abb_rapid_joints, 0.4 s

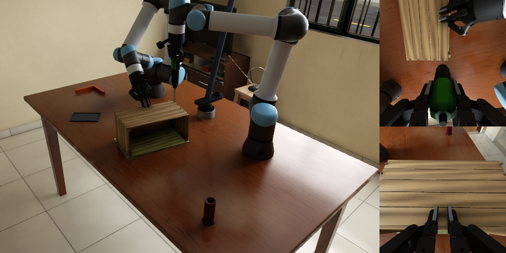R joints 15 -4 139 159 50 125, 390 -34 943, 14 70 -70, 98 -19 0, 14. L joints 49 -8 97 89 90 38, 241 6 1117, 1 0 -100, -20 -98 0, 33. Camera 1223 1163 1638, -60 -63 -49, -74 67 4
T_ROB_R: MoveAbsJ [14.9,-3.6,138.7,159.3,50.3,124.8], vmax, fine, tool0;
T_ROB_R: g_MoveTo 14.1;
T_ROB_L: MoveAbsJ [49.3,-8.5,96.8,89.1,90.3,37.9], vmax, fine, tool0;
T_ROB_L: g_MoveTo 32.7;

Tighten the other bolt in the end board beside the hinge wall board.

T_ROB_R: MoveAbsJ [15.0,-3.4,138.8,159.5,50.5,124.9], vmax, fine, tool0;
T_ROB_L: MoveAbsJ [49.3,-8.5,97.2,89.5,90.1,37.9], vmax, fine, tool0;
T_ROB_L: g_MoveTo 22.9;
